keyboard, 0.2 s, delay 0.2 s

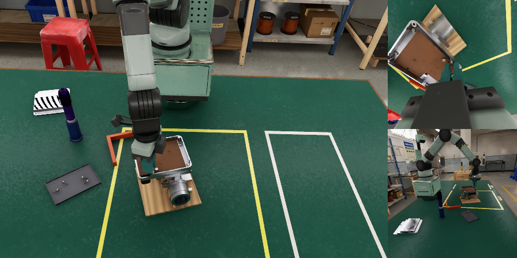R -90 710 578, 0 100 -1, -25 -1 -97, 10. Camera 869, 3 70 72, 100 -5 0

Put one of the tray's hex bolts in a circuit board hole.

> r1 x3
